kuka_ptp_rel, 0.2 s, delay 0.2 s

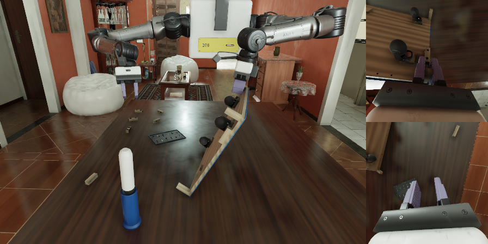R joints 33 79 -45 124 61 -60 -149, 457 -381 228, 48 13 -86, 26 -96 0, 34. L joints 93 23 -100 99 95 -73 149, 499 25 262, -4 -15 -99, -96 28 0, 13. Torso joints 378. Base. Camera 1294 -165 466, -92 -1 -39, -1 100 1

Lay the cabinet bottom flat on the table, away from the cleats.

R: PTP_REL {A1 0.18, A2 0.12, A3 0.10, A4 0.17, A5 0.24, A6 -0.20, A7 0.02}
L: PTP_REL {A1 -2.91, A2 4.14, A3 1.68, A4 -0.75, A5 2.22, A6 2.46, A7 -6.18}
L: GRIP(0.0)
SET_torso({t1 -2.2})
